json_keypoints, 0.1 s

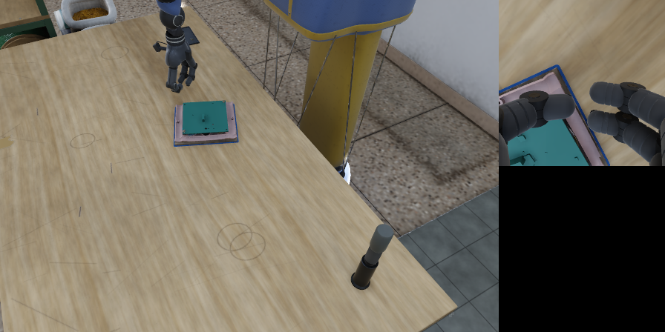R 555 -31 836, 0 0 -100, -77 -64 0, 12, tips 0 -18 159, 15 16 160, -15 16 160. Base. Camera 895 1080 1696, -32 -58 -75, -88 48 1
{"arm": {"points": [555.0, -31.5, 955.8, 567.4, -21.2, 835.8, 542.8, -41.5, 835.8], "thumb": [0.0, -18.0, 158.6], "index": [15.2, 16.4, 160.2], "middle": [-15.2, 16.4, 159.7]}, "base": [0.0, 0.0, 0.000]}

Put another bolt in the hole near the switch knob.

{"arm": {"points": [542.1, -75.8, 954.5, 556.5, -69.0, 834.5, 527.7, -82.1, 834.5], "thumb": [0.0, -18.2, 158.6], "index": [15.2, 16.5, 160.1], "middle": [-15.2, 16.6, 159.7]}, "base": [0.0, -0.1, 0.000]}
